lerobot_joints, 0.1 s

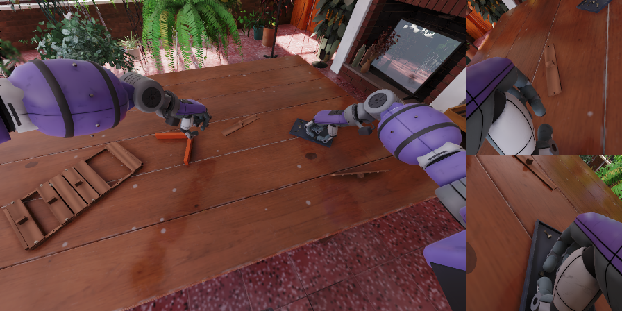R joints 57 55 -16 65 89 -61 -54, 552 -449 -2, 7 4 -100, 84 54 8, 2, tips 18 35 105, 18 60 107, 6 44 73, -10 40 65. L joints 123 18 -112 74 100 -30 -2, 617 -45 78, 3 -4 -100, -56 83 -6, 5, tips 18 -33 106, 18 -61 108, 6 -43 74, -10 -41 66. Torso joints 360. Base. Head -17 50. Camera 179 -22 474, 61 -19 -77, -29 -96 0
{"right_j1.pos": 56.9, "right_j2.pos": 55.0, "right_j3.pos": -15.8, "right_j4.pos": 65.0, "right_j5.pos": 88.6, "right_j6.pos": -60.6, "right_j7.pos": -53.8, "right_grip.pos": 2, "right_thumb_x.pos": 17.6, "right_thumb_y.pos": 35.0, "right_thumb_z.pos": 105.3, "right_index_x.pos": 18.2, "right_index_y.pos": 59.5, "right_index_z.pos": 107.3, "right_middle_x.pos": 6.4, "right_middle_y.pos": 43.6, "right_middle_z.pos": 73.2, "right_ring_x.pos": -9.8, "right_ring_y.pos": 40.2, "right_ring_z.pos": 65.0, "left_j1.pos": 123.4, "left_j2.pos": 17.9, "left_j3.pos": -112.2, "left_j4.pos": 74.2, "left_j5.pos": 99.7, "left_j6.pos": -29.8, "left_j7.pos": -2.5, "left_grip.pos": 5, "left_thumb_x.pos": 17.9, "left_thumb_y.pos": -32.6, "left_thumb_z.pos": 106.2, "left_index_x.pos": 18.4, "left_index_y.pos": -61.1, "left_index_z.pos": 108.2, "left_middle_x.pos": 5.8, "left_middle_y.pos": -43.4, "left_middle_z.pos": 74.0, "left_ring_x.pos": -10.3, "left_ring_y.pos": -40.5, "left_ring_z.pos": 66.1, "t1.pos": 359.5, "forward.pos": 0.0, "left.pos": 0.0, "turn_left.pos": 0.0, "pan.pos": -17.0, "tilt.pos": 50.1}

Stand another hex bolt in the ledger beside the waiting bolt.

{"right_j1.pos": 57.0, "right_j2.pos": 54.8, "right_j3.pos": -15.9, "right_j4.pos": 64.6, "right_j5.pos": 88.6, "right_j6.pos": -60.5, "right_j7.pos": -54.1, "right_grip.pos": 0, "right_thumb_x.pos": 17.6, "right_thumb_y.pos": 36.6, "right_thumb_z.pos": 104.9, "right_index_x.pos": 18.2, "right_index_y.pos": 56.7, "right_index_z.pos": 105.7, "right_middle_x.pos": 6.4, "right_middle_y.pos": 43.6, "right_middle_z.pos": 70.2, "right_ring_x.pos": -9.8, "right_ring_y.pos": 40.2, "right_ring_z.pos": 62.0, "left_j1.pos": 123.4, "left_j2.pos": 17.9, "left_j3.pos": -112.2, "left_j4.pos": 74.1, "left_j5.pos": 99.8, "left_j6.pos": -29.9, "left_j7.pos": -2.5, "left_grip.pos": 5, "left_thumb_x.pos": 18.1, "left_thumb_y.pos": -32.8, "left_thumb_z.pos": 106.3, "left_index_x.pos": 18.4, "left_index_y.pos": -61.2, "left_index_z.pos": 108.1, "left_middle_x.pos": 5.7, "left_middle_y.pos": -43.5, "left_middle_z.pos": 74.0, "left_ring_x.pos": -10.3, "left_ring_y.pos": -40.6, "left_ring_z.pos": 66.2, "t1.pos": 359.4, "forward.pos": 0.0, "left.pos": 0.0, "turn_left.pos": 0.0, "pan.pos": -16.9, "tilt.pos": 50.1}
